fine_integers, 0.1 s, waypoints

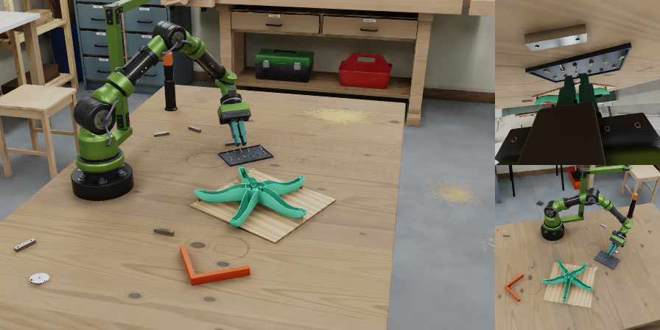R 317 319 39, 38 -60 -71, 84 54 0, 10. Camera 788 -1380 809, -23 87 -44, 97 25 -1
31674,31860,3925,11552,21124,-4833,1020

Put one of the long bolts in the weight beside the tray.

31674,31860,3325,11656,21190,-4832,1021
